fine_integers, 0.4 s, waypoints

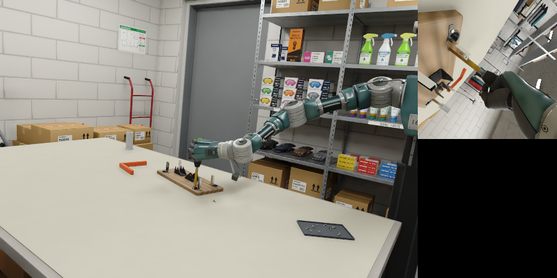R 520 -723 143, -35 -93 -9, 93 -34 -11, 0, tips 35 64 103, 20 38 67, 5 37 67, -10 33 63, -22 32 60. Base. Camera 1483 64 420, -79 -58 -18, -60 79 9
51972,-72285,14265,15043,11729,-14891,0,3489,6404,10258,1982,3794,6744,549,3652,6744,-958,3296,6251,-2194,3188,5986,0,0,0

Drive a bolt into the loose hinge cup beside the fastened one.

47412,-70536,13861,15945,8406,-11928,0,3438,6538,10173,2107,4672,5616,537,4436,6122,-958,4395,5451,-2207,4176,4773,0,-1,0
